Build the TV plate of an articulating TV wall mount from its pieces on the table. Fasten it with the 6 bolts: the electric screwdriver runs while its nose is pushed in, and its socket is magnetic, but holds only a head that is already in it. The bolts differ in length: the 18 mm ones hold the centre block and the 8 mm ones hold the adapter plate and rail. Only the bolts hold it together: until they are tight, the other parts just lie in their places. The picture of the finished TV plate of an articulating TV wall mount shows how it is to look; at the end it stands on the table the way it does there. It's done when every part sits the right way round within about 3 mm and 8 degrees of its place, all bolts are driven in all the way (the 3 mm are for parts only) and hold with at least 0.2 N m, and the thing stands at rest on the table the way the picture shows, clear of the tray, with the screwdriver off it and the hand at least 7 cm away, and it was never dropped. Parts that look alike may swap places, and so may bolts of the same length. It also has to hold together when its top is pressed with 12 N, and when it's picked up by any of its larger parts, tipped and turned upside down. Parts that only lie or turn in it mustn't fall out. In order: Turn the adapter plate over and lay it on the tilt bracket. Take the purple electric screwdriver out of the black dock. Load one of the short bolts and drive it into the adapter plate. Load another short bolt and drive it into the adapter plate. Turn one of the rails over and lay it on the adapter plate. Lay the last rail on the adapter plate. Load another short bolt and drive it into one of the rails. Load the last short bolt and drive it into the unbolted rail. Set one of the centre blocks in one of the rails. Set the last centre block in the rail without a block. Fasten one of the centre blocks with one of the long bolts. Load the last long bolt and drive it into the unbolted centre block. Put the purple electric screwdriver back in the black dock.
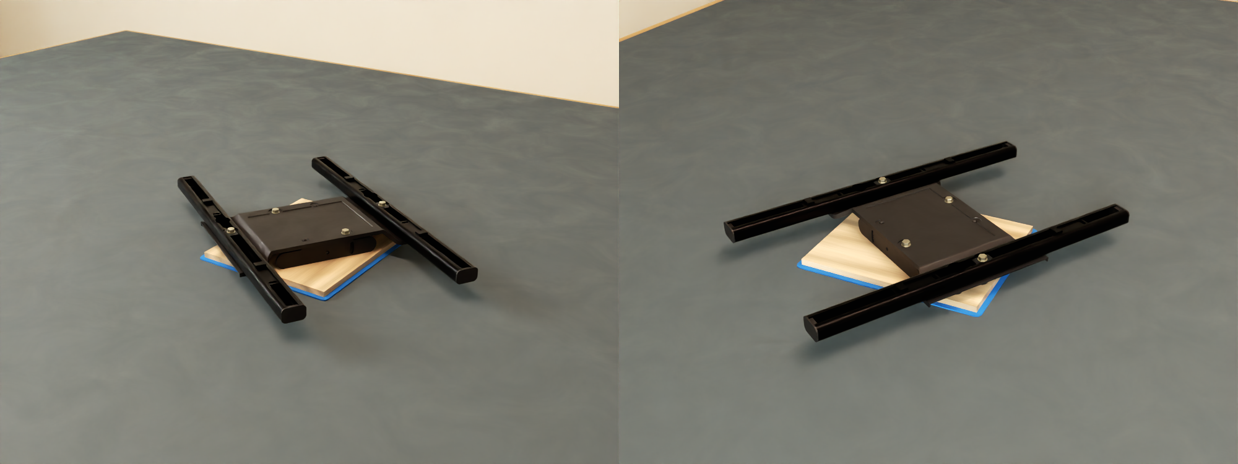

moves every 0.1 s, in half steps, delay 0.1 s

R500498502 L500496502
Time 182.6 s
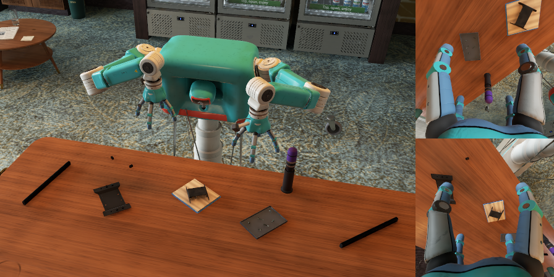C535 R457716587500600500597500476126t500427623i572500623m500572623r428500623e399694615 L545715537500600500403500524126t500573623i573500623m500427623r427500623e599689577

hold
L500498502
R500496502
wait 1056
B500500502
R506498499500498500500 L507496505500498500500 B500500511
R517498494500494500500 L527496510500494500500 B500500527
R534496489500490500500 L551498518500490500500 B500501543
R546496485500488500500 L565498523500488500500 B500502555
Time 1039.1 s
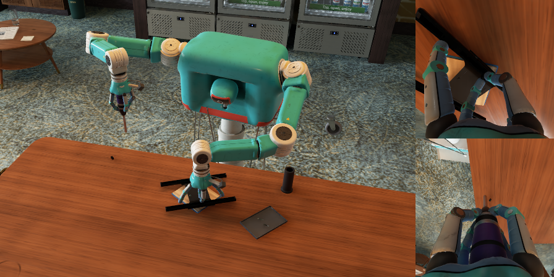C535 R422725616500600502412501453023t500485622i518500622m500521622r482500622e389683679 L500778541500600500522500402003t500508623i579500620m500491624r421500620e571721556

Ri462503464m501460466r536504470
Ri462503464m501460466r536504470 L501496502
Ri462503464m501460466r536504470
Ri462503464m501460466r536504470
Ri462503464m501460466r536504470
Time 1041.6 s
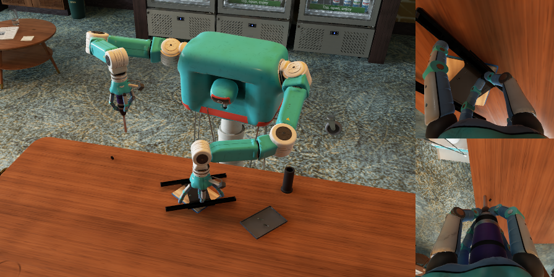C535 R421725616500600502412501453023t500485622i518500622m500521622r482500622e389683679 L500778541500600500521500402003t500508623i579500620m500492624r421500620e571721556

Ri462503464m501460466r536504470
Ri462503464m501460466r536504470
Ri462503464m501460466r536504470
Ri462503464m501460466r536504470
Ri462503464m501460466r536504470
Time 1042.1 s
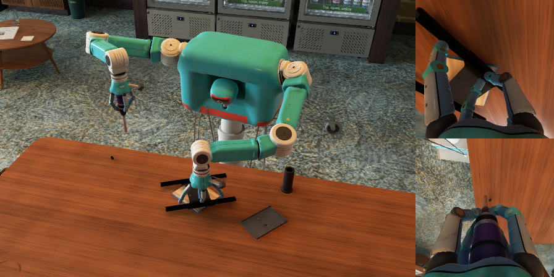C535 R421725616500600502412501453023t500485622i518500622m500521622r482500622e388683679 L500778541500600500521500402003t500508623i579500620m500492624r421500620e571721556

Ri462503464m501460466r536504470
Ri462503464m501460466r536504470
Ri462503464m501460466r536504470
Ri462503464m501460466r536504470
Ri462503464m501460466r536504470
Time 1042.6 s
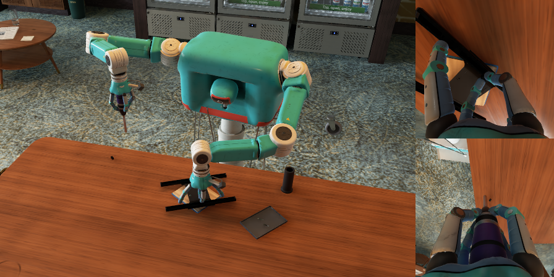C535 R421725616500600502412501453023t500485622i518500622m500521622r482500622e388683679 L500778541500600500521500402003t500508623i579500620m500492624r421500620e571721556

Ri462503464m501460466r536504470
Ri462503464m501460466r536504470
Ri462503464m501460466r536504470
Ri462503464m501460466r536504470
Ri462503464m501460466r536504470
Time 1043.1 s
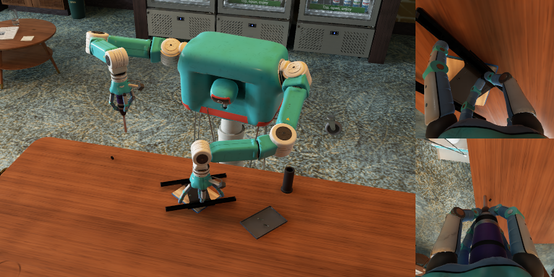C535 R421725616500600502412501453023t500485622i518500622m500521622r482500622e388683679 L500778541500600500521500402003t500508623i579500620m500492624r421500620e571721556

Ri462503464m501460466r536504470
Ri462503464m501460466r536504470
Ri462503464m501460466r536504470
Ri462503464m501460466r536504470
Ri462503464m501460466r536504470
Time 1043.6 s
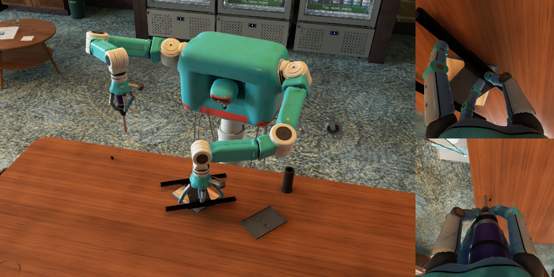C535 R421725616500600502412501453023t500485622i518500622m500521622r482500622e388683679 L500778541500600500521500402003t500508623i579500620m500492624r421500620e571721556

Ri462503464m501460466r536504470
Ri462503464m501460466r536504470
Ri462503464m501460466r536504470
Ri462503464m501460466r536504470
Ri462503464m501460466r536504470
Ri462503464m501460466r536504470
Ri462503464m501460466r536504470
Ri462503464m501460466r536504470
Ri462503464m501460466r536504470
Ri462503464m501460466r536504470
Ri462503464m501460466r536504470
Ri462503464m501460466r536504470
Ri462503464m501460466r536504470
Ri462503464m501460466r536504470
Ri462503464m501460466r536504470
Ri462503464m501460466r536504470
Ri462503464m501460466r536504470
Ri462503464m501460466r536504470
Ri462503464m501460466r536504470 L500498500
Ri462503464m501460466r536504470 L501502497
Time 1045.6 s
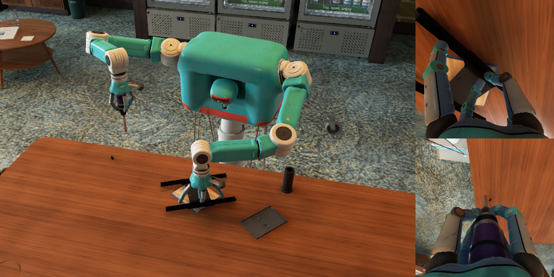C535 R421725616500600502412501453023t500485622i518500622m500521622r482500622e388683679 L500778541500600500521500402003t500508623i579500620m500492624r421500620e571721556

Ri462503464m501460466r536504470 L500502496500502500500
Ri462503464m501460466r536504470 L501500497
Ri462503464m501460466r536504470
Ri462503464m501460466r536504470
Ri462503464m501460466r536504470 L501496502
Ri462503464m501460466r536504470
Ri462503464m501460466r536504470
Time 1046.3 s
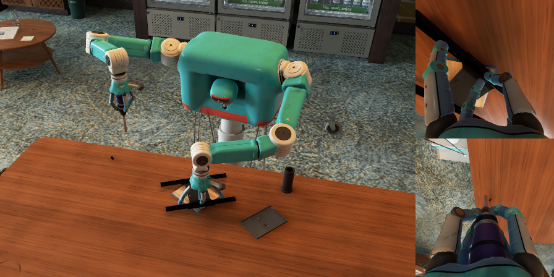C535 R421725616500600502412501453023t500485622i518500622m500521622r482500622e388683679 L500779540500600500521500402003t500508623i579500620m500492624r421500620e570721556

Ri462503464m501460466r536504470
Ri462503464m501460466r536504470
Ri462503464m501460466r536504470
Ri462503464m501460466r536504470 L501498502
Ri462503464m501460466r536504470 L501500502
Ri462503464m501460466r536504470
Ri462503464m501460466r536504470 L501498502
Ri462503464m501460466r536504470 L500500500
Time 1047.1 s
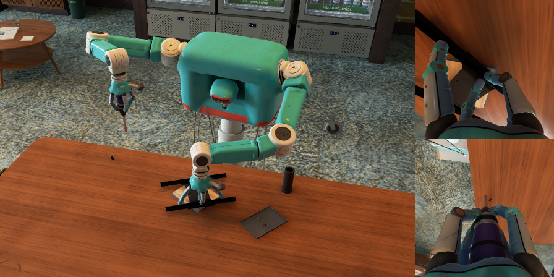C535 R421725616500600502412501453023t500485622i518500622m500521622r482500622e388683679 L500779540500600500521500402003t500508623i579500620m500492624r421500620e570721556

Ri462503464m501460466r536504470
Ri462503464m501460466r536504470 L503500501
Ri462503464m501460466r536504470 L501496502 B500500500
Ri462503464m501460466r536504470 L501496502
Ri462503464m501460466r536504470
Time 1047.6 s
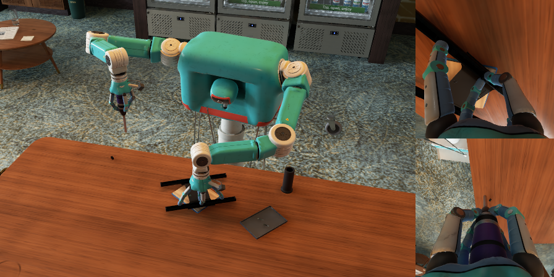C535 R421725616500600502412501453023t500485622i518500622m500521622r482500622e388683679 L500780540500600500520500402003t500508623i579500620m500492624r421500620e570721556

Ri462503464m501460466r536504470
Ri462503464m501460466r536504470
Ri462503464m501460466r536504470
Ri462503464m501460466r536504470
Ri462503464m501460466r536504470
Ri462503464m501460466r536504470
Ri462503464m501460466r536504470
Ri462503464m501460466r536504470
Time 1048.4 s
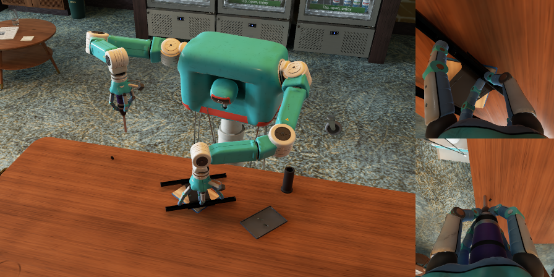C535 R421725616500600502412501453023t500485622i518500622m500521622r482500622e388683679 L500780540500600500521500402003t500508623i579500620m500492624r421500620e570721556

Ri462503464m501460466r536504470 L502498504
Ri462503464m501460466r536504470
Ri462503464m501460466r536504470
Ri462503464m501460466r536504470
Ri462503464m501460466r536504470 L502496504
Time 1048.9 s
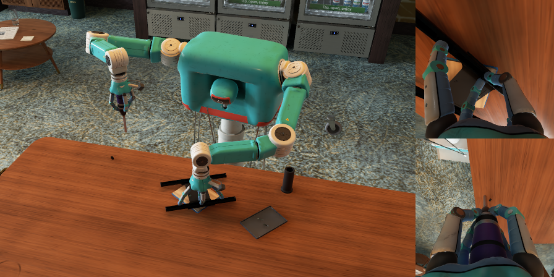C535 R421725616500600502412501453023t500485622i518500622m500521622r482500622e388683679 L500780540500600500520500402003t500508623i579500620m500492624r421500620e570721556

Ri462503464m501460466r536504470
Ri462503464m501460466r536504470 L502498504
Ri462503464m501460466r536504470
Ri462503464m501460466r536504470
Ri462503464m501460466r536504470 Lm500509495
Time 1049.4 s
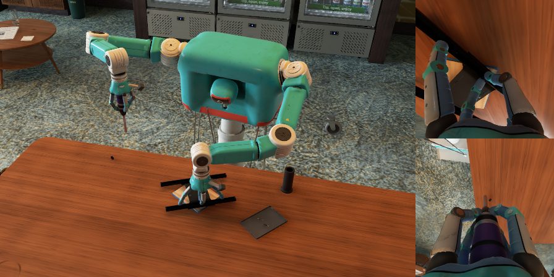C535 R421725616500600502412501453023t500485622i518500622m500521622r482500622e388683679 L500780540500600500521500402003t500508623i579500620m500492624r421500620e570722556

Ri462503464m501460466r536504470
Ri462504464m501460466r536504470
Ri462504464m501460466r536504470
Ri462504464m501460466r536504470 Le500488496
Ri462504464m501460466r536504470
Ri462504464m501460466r536504470
Ri462504464m501460466r536504470
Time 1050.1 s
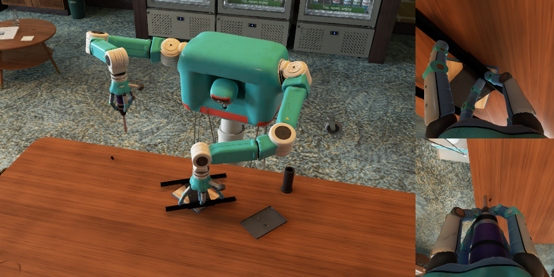C535 R421725616500600502412501453023t500485622i518500622m500521622r482500622e388683679 L500780540500600500521500402003t500509623i579500620m500492623r421500620e570720556

Ri462504464m501460466r536504470
Ri462504464m501460466r536504470
Ri462504464m501460466r536504470 L500498500t500495497m500507496
Ri462504464m501460466r536504470 Lt500498499m500503499
Ri462504464m501460466r536504470 Lt500501500m500499500
Ri462504464m501460466r536504470 Lt500502500m500498500
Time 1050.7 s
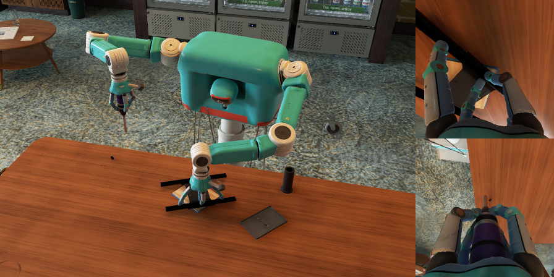C535 R421725616500600502412501453023t500485622i518500622m500521622r482500622e388683679 L500780540500600500520500402004t500509623i579500620m500492624r421500620e570720556

Ri462504464m501460466r536504470 Lt500503500m500497500
Ri462504464m501460466r536504470 Lt500504500m500496500
Ri462504464m501460466r536504470 Lt500504500i508500496m500495500r492500496
Ri462504464m501460466r536504470 Li511500493r489500494
Ri462504464m501460466r536504470 Li511500493r489500493
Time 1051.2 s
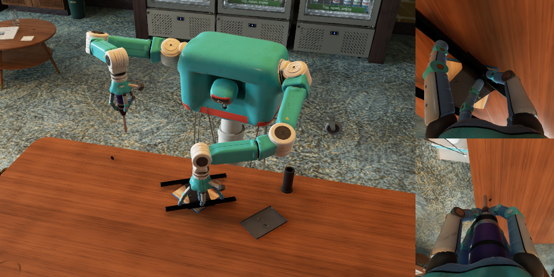C535 R421725616500600502412501453023t500485622i518500622m500521622r482500622e388683679 L500780540500600500520500402013t500514624i581500619m500487624r419500619e570720556

Ri462504464m501460466r536504470 Li505500496r491500493
Ri462504464m501460466r536504470 Li505500496
Ri462504464m501460466r536504470 Li504500497
Ri462504464m501460466r536504470 Li505500496r497500498
Ri462504464m501460466r536504470
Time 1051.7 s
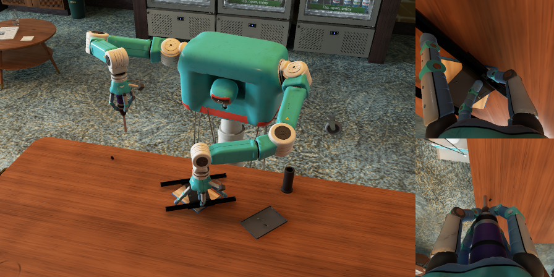C535 R421725616500600502412501453023t500485622i518500622m500521622r482500622e388683679 L500780540500600500521500402017t500515623i593500611m500485624r405500610e570720556

Ri462504464m501460466r536504470
Ri462504464m501460466r536504470 Lr498500498
Ri462504464m501460466r536504470 Li501500499
Ri462504464m501460466r536504470
Ri462504464m501460466r536504470
Ri462504464m501460466r536504470 L501490502t500502500m500499500
Ri462504464m501460466r536504470 L503476501
Ri462504464m501460466r536504470 L503464501t500503500m500497500
Ri462504464m501460466r536504470 L502462504
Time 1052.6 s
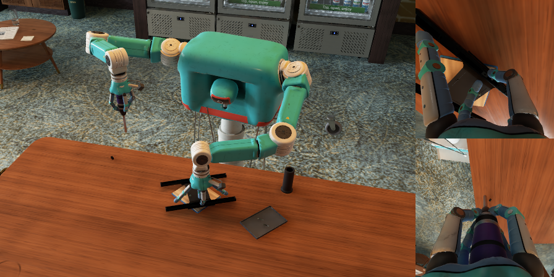C535 R421725616500600502412501453023t500485622i518500622m500521622r482500622e388683679 L500779540500600500521500402018t500516623i595500610m500484624r405500610e570719555

Ri462504464m501460466r536504470 L502468504t500501500
Ri462504464m501460466r536504470 L501480502
Ri462504464m501460466r536504470
Ri462504464m501460466r536504470
Ri462504464m501460466r536504470
Ri462504464m501460466r536504470
Ri462504464m501460466r536504470
Ri462504464m501460466r536504470
Ri462504464m501460466r536504470
Ri462504464m501460466r536504470
Ri462504464m501460466r536504470
Ri462504464m501460466r536504470
Ri462504464m501460466r536504470
Ri462504464m501460466r536504470
Ri462504464m501460466r536504470
Ri462504464m501460466r536504470
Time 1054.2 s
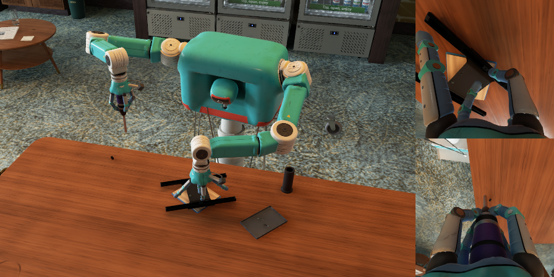C535 R421725616500600502412501453023t500485622i518500622m500521622r482500622e388683679 L500773541500600500520500402023t500518623i595500610m500482624r405500610e571717554

Ri462504464m501460466r536504470
Ri462504464m501460466r536504470
Ri462504464m501460466r536504470
Ri462504464m501460466r536504470
Ri462504464m501460466r536504470
Ri462504464m501460466r536504470
Ri462504464m501460466r536504470
Ri462504464m501460466r536504470
Ri462504464m501460466r536504470
Ri462504464m501460466r536504470
Ri462504464m501460466r536504470
Ri462504464m501460466r536504470
Ri462504464m501460466r536504470
Ri462504464m501460466r536504470
Ri462504464m501460466r536504470
Ri462504464m501460466r536504470
Ri462504464m501460466r536504470
Ri462504464m501460466r536504470
Ri462504464m501460466r536504470
Ri462504464m501460466r536504470
Ri462504464m501460466r536504470
Ri462504464m501460466r536504470
Ri462504464m501460466r536504470
Ri462504464m501460466r536504470
Ri462504464m501460466r536504470
Ri462504464m501460466r536504470
Ri462504464m501460466r536504470
Ri462504464m501460466r536504470
Ri462504464m501460466r536504470
Ri462504464m501460466r536504470
Ri462504464m501460466r536504470
Ri462504464m501460466r536504470
Ri462504464m501460466r536504470
Ri462504464m501460466r536504470
Ri462504464m501460466r536504470
Ri462504464m501460466r536504470
Ri462504464m501460466r536504470
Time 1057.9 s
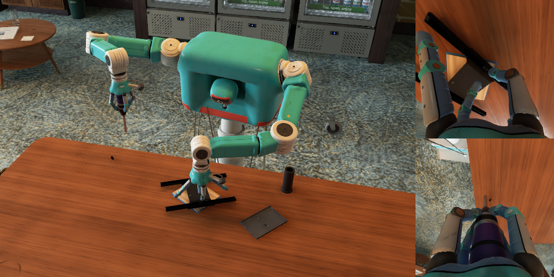C535 R421725616500600502412501453023t500485622i518500622m500521622r482500622e388683679 L500773541500600500521500402023t500518623i595500610m500482624r405500610e571717554

Ri462504464m501460466r536504470
Ri462504464m501460466r536504470
Ri462504464m501460466r536504470
Ri462504464m501460466r536504470
Ri462504464m501460466r536504470
Ri462504464m501460466r536504470
Ri462504464m501460466r536504470
Ri462504464m501460466r536504470
Ri462504464m501460466r536504470
Ri462504464m501460466r536504470
Ri462504464m501460466r536504470
Ri462504464m501460466r536504470
Ri462504464m501460466r536504470
Ri462504464m501460466r536504470
Ri462504464m501460466r536504470
Ri462504464m501460466r536504470
Ri462504464m501460466r536504470
Ri462504464m501460466r536504470
Ri462504464m501460466r536504470
Ri462504464m501460466r536504470
Ri462504464m501460466r536504470
Ri462504464m501460466r536504470
Ri462504464m501460466r536504470
Ri462504464m501460466r536504470
Ri462504464m501460466r536504470
Ri462504464m501460466r536504470
Ri462504464m501460466r536504470
Ri462504464m501460466r536504470
Ri462504464m501460466r536504470
Ri462504464m501460466r536504470
Ri462504464m501460466r536504470 L501494502
Ri462504464m501460466r536504470 L501482502
Ri462504464m501460466r536504470 L504466500
